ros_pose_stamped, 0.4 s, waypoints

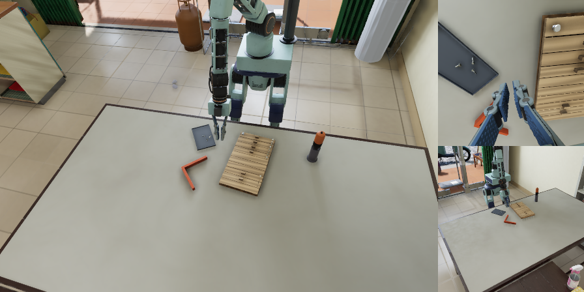R 462 -117 78, 33 2 -95, -5 100 0, 11. Base. Camera 1201 130 1025, -57 -20 -80, -23 97 -8
pose: {position: {x: 0.4619, y: -0.1167, z: 0.0776}, orientation: {x: -0.025, y: 0.986, z: 0.004, w: 0.165}}
gripper: {position: 0.0113}
base: {forward: 0.0000, left: 0.0000, turn_left: 0.000}

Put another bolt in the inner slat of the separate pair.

pose: {position: {x: 0.4394, y: -0.2029, z: 0.0678}, orientation: {x: -0.180, y: 0.949, z: 0.047, w: 0.253}}
base: {forward: 0.0000, left: -0.0001, turn_left: 0.000}
